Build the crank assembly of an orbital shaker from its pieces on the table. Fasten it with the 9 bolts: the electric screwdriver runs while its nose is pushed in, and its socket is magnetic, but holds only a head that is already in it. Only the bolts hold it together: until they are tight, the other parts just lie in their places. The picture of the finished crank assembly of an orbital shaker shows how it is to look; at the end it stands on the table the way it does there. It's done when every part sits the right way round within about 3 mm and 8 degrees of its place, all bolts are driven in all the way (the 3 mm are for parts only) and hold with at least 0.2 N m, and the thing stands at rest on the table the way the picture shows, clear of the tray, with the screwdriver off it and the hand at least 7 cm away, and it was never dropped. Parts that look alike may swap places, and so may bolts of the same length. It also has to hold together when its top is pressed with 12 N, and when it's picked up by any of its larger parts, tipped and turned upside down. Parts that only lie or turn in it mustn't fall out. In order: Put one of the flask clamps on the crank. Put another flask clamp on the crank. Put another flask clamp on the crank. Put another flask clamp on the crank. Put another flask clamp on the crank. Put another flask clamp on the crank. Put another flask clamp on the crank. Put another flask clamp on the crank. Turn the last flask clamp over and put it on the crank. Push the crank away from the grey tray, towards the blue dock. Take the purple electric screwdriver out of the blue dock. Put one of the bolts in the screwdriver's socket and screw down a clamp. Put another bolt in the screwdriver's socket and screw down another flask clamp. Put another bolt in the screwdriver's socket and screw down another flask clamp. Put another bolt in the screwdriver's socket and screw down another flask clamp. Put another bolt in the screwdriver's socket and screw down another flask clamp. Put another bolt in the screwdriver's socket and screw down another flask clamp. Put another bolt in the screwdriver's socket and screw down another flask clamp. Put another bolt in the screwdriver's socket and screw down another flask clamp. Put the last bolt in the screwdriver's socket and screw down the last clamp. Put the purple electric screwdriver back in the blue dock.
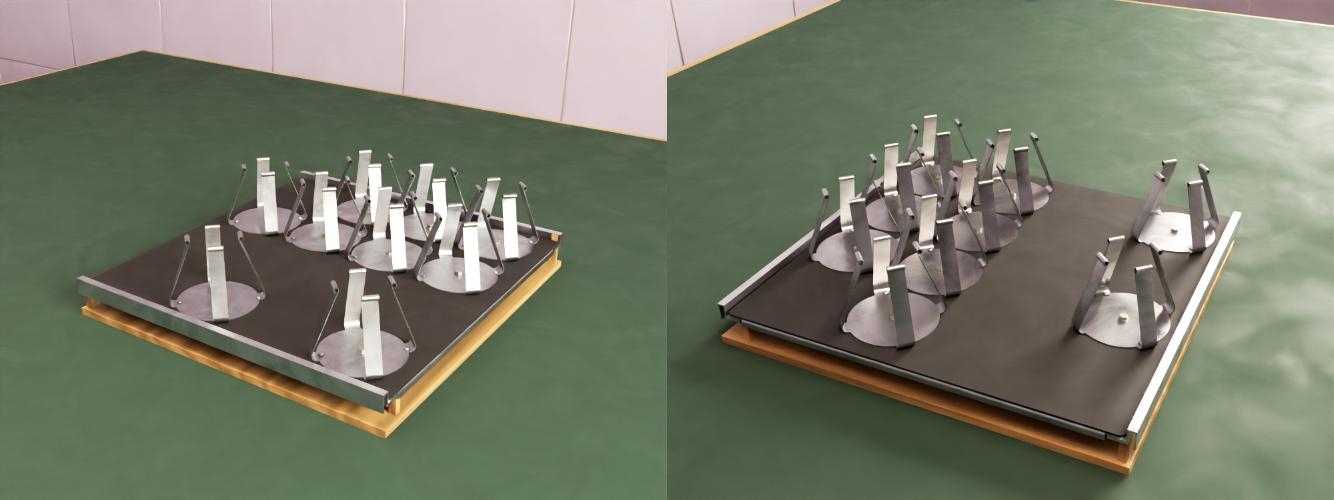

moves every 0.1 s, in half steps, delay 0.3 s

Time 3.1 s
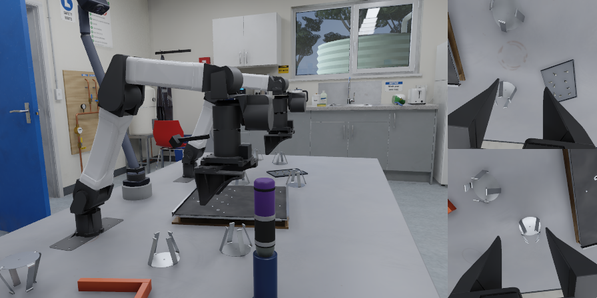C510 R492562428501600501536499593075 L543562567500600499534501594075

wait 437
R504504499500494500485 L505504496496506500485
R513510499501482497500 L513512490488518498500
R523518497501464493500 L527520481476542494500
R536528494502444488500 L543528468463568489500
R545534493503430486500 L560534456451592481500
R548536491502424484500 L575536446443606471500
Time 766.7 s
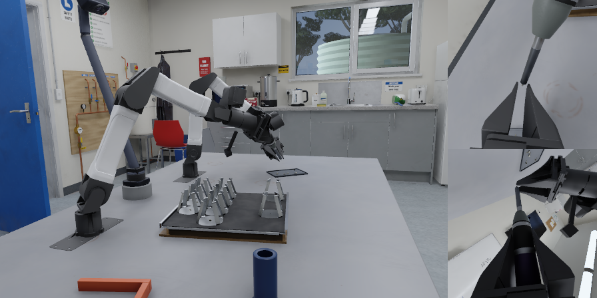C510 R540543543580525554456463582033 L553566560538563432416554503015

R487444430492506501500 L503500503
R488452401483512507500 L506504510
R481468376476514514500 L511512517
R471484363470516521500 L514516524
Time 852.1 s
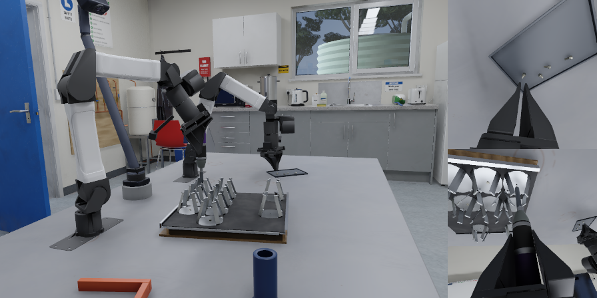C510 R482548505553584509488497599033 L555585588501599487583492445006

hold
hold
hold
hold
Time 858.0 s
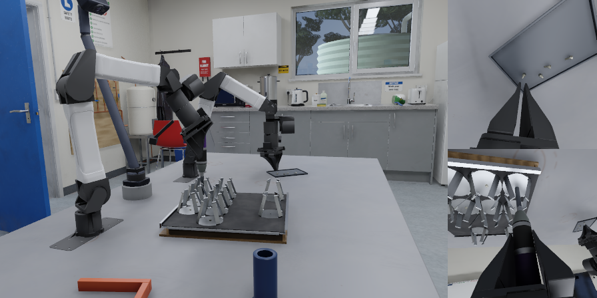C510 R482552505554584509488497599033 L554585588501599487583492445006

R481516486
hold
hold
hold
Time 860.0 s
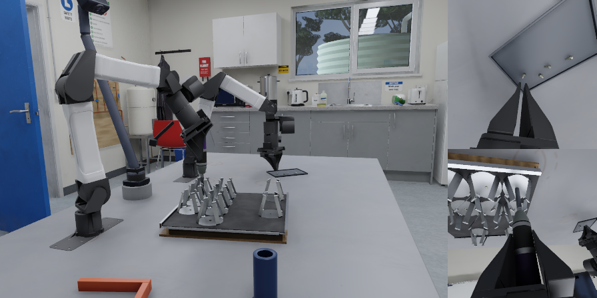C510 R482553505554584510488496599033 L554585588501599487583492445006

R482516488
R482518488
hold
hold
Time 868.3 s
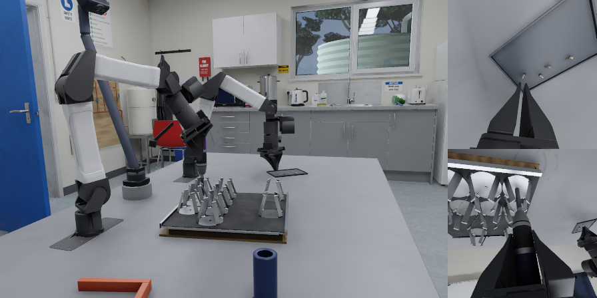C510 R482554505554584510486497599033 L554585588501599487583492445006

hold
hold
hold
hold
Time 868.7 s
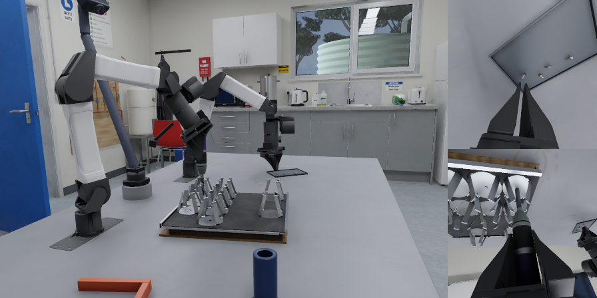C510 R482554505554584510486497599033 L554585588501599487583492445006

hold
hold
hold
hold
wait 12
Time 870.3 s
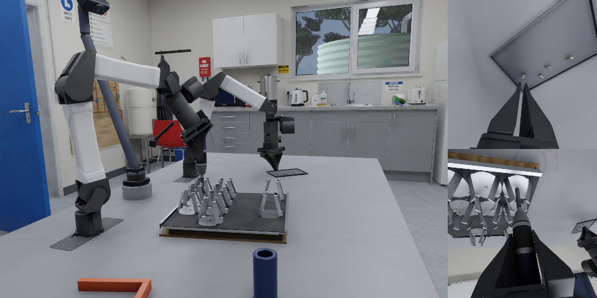C510 R482554505554584510486497599033 L554585588501599487583492445006

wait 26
R486512486 L501500502500494500506
R491506488493502505500 L497500514503480503500
R496498491496504501500 L493498526505456507500
R503492497499504498500 L486498536506424510500
R511486500502506495500 L480496541506394515500
R514482503503506492500 L472496537506372515500
R515480505 L466494533504358516500
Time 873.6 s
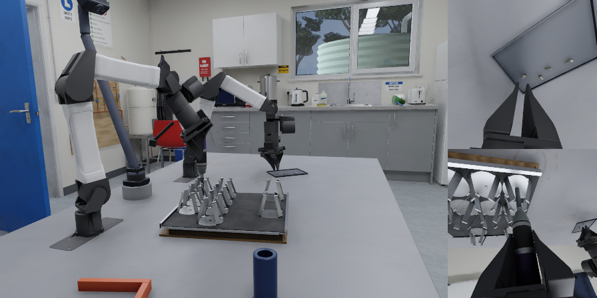C510 R482553505554584510486497599033 L555585589501599488587493452012

R512478504501504493500 L463494526504350516500
R510470503500504494500 L464494519504346516500
R510460503 L467492509504344516500
R506452500499504496500 L470494501504342516500
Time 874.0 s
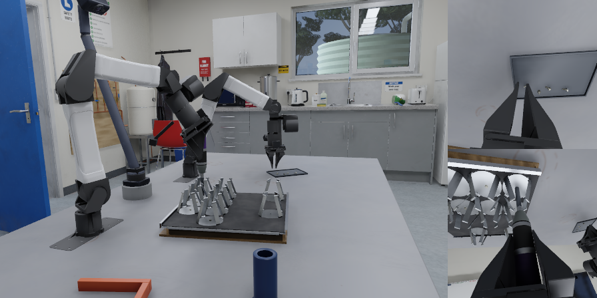C510 R482552505554584510487497599033 L553584595502599490600499503012

R504442500497502499500 L475494493504342516500
R502434499 L484494487503342514500
R499432496 L493494483503342514500
R495438493 L503492480504342511500
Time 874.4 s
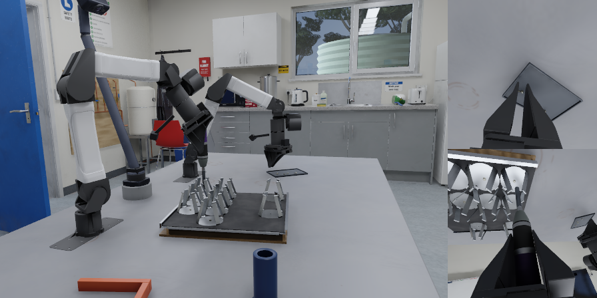C510 R483546506556582511487496599033 L550583597502600492575504566012

R496450491 L513492480504342511500
R497464488 L522494478504342511500
L529496482504344509500
R501490491497504499500 L532502487504354509500
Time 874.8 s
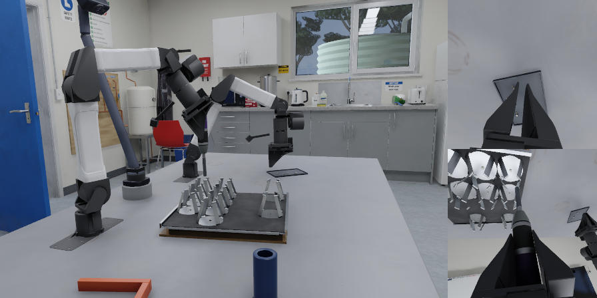C510 R483536507556582511486496599033 L550582595502600494514505599012

L530512490504376505500
L527520493503404503500
L519522494503436501500
L516520496
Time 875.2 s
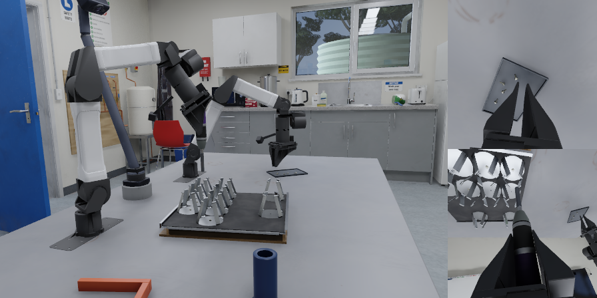C510 R482534506554583510487497599033 L554581593502600496449504586012

L510514498502478499500
hold
hold
hold
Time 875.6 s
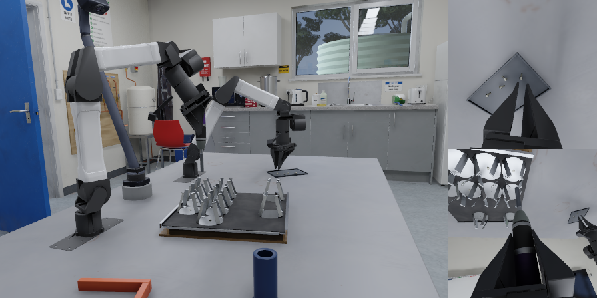C510 R482534506554584509487497599033 L556584592501600498424502565012

hold
L503504501
hold
hold
hold
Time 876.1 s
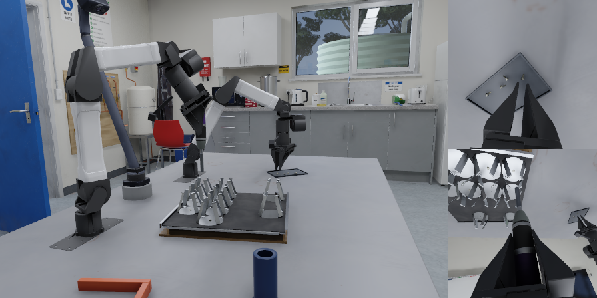C510 R482534506554584509487497599033 L556584592501600498422502563012

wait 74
L503506501
L501512497
L500518496
L501522493
L502520495
L505516496
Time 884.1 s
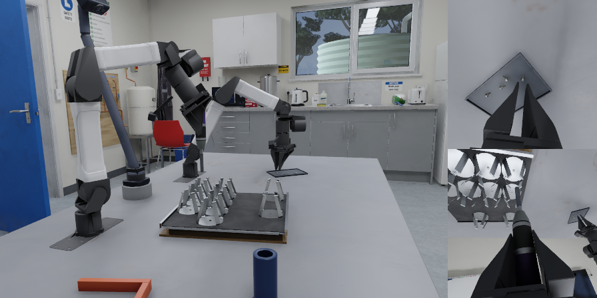C510 R482534506554584509487497599033 L556585592501600498422502563012

hold
hold
hold
hold
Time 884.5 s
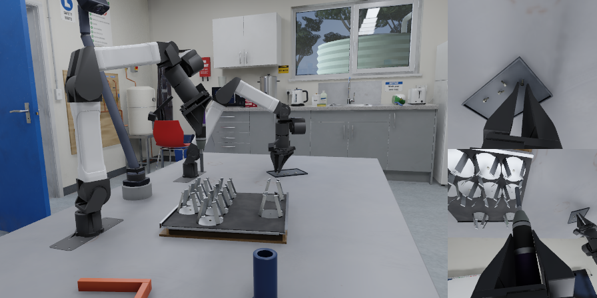C510 R482534506554584509487497599033 L556587591501600498422502563012

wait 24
L501508502
L501512502
L500514504
L501514504
L501514504
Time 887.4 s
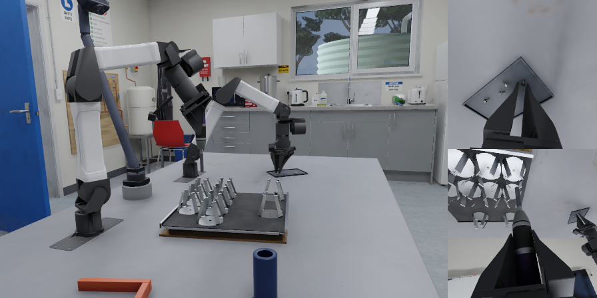C510 R482534506554584509487497599033 L556588591501600498422502563012

L503512501
L503510501
hold
L503508503
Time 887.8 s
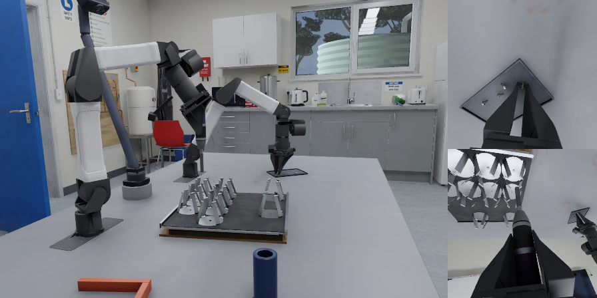C510 R482534506554584509487497599033 L556589591501600498422502563012

L503506503
hold
L503506503502500499497
hold
L501506504503500501497
hold
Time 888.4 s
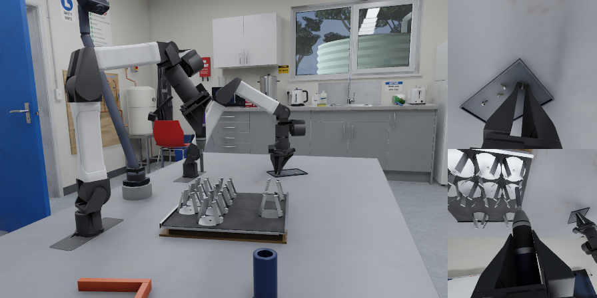C510 R482534506554584509487497599033 L556589591501600498422502563012

hold
hold
hold
L501506504502500499509
hold
hold
L501506504
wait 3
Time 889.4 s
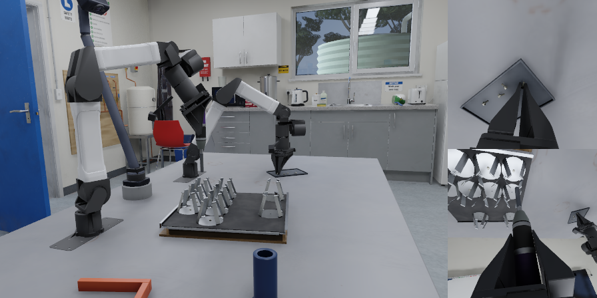C510 R482534506554584509487497599033 L556589591501600497422503562006

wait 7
L501504504502500499508
L501494502
L500482500500494500500
L498476501501478502500
L494474502503456503500
L494482502503424503500
L498490505503394503500
L502496510503374503500
L509498516503364501500
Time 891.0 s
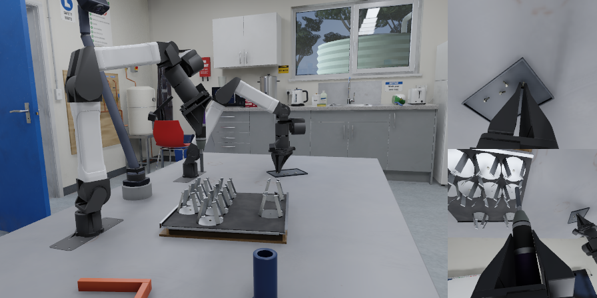C510 R482534506554584509487497599033 L556587591502600497419503558006

L512502519503372501500
L512508519504390499500
L513518516502420499500
L512524513502448499500
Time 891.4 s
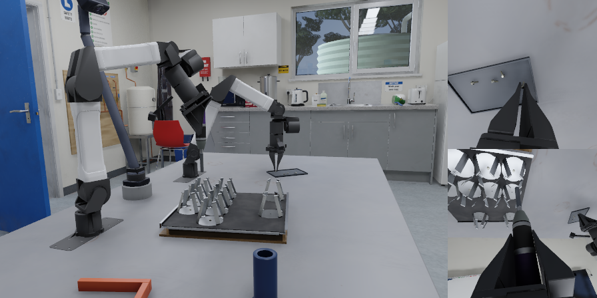C510 R482534506554584509487497599033 L554586592500600499401500514006

L513522510
L514518507
hold
hold
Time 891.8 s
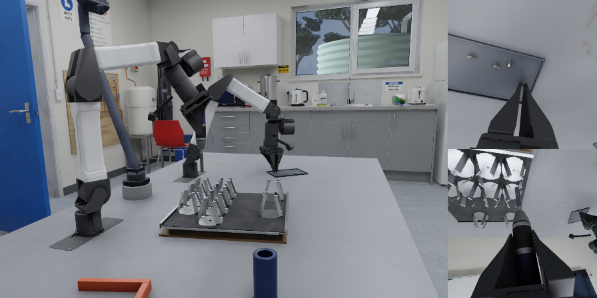C510 R482534506554584509487497599033 L554588594498600499404498471006

hold
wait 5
L509508505504496499514
L504508505502498499506
L506504509504498499500
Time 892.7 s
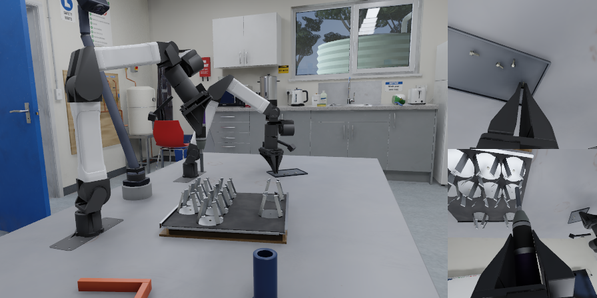C510 R482534506554584509487497599033 L554589594499600499406498466006

L501498508502500499500
L500490506502500499500
L501480502502504499500
L497470497502512499500
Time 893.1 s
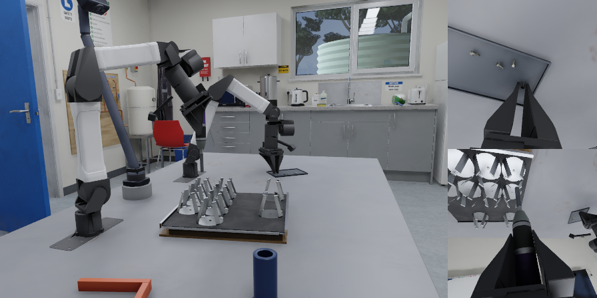C510 R482534506554584509487497599033 L554589594499600499406498466012

L492464486499532498500
L482466477495556498503
L474476472493586499500
L466486468491612499495
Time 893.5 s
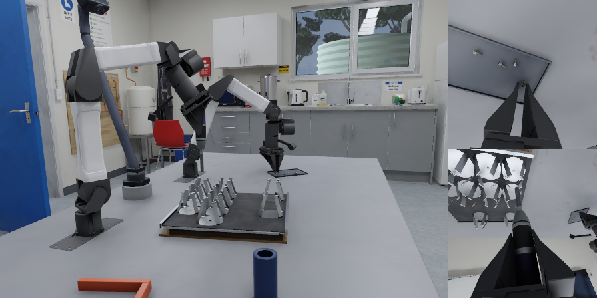C510 R482534506554584509487497599033 L555587594499600499406499466012

L463490472493632499500
L459496478492644497500
L458496487493650494500
L462496496493652492500
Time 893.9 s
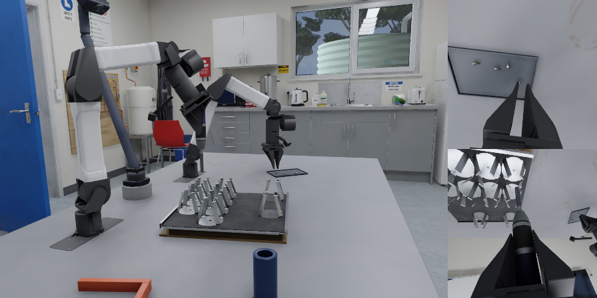C510 R482534506554584509487497599033 L554583591501600497400501494010

L469496504494654491500
L476496510494654490500
L484498515494654490500
L490498519496654489500
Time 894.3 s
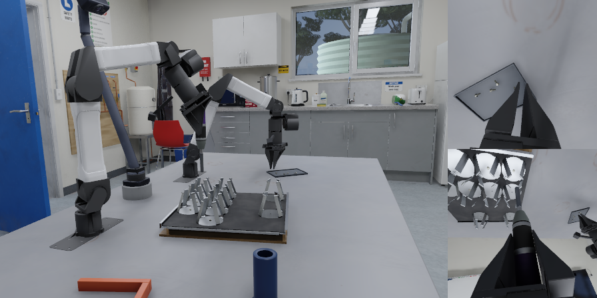C510 R482534506554584509487497599033 L549582588500600495417503555010

L501498519495654487500
L510498520495654487500
L522500517494656485500
L530500516496654484500
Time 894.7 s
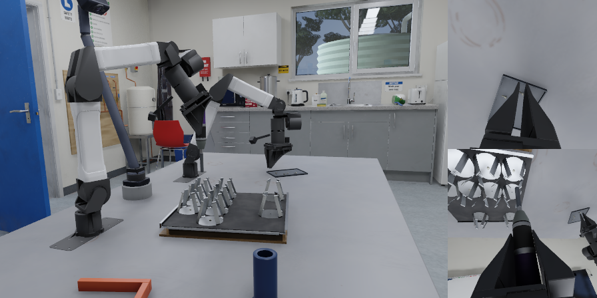C510 R482534506554584509487497599033 L547582589501600492470508595010

L537502511496652484500
L542502507496648484500
L542510503498632484500
L539520500499610486500
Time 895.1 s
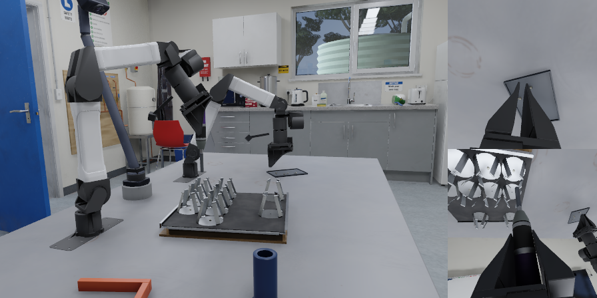C510 R482534506554584509487497599033 L549581591502599490538509592010

L529524497497580488500
L523524497
L516518498498530494500
hold
